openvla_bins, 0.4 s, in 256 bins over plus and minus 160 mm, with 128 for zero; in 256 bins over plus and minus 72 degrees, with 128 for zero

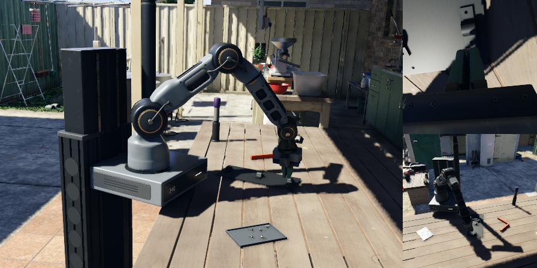R 321 146 1538, 11 88 47, 89 12 -44, 6. Base. Camera 571, 3 -97 -25

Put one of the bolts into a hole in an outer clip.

130 144 131 128 128 129 0 128 128 128
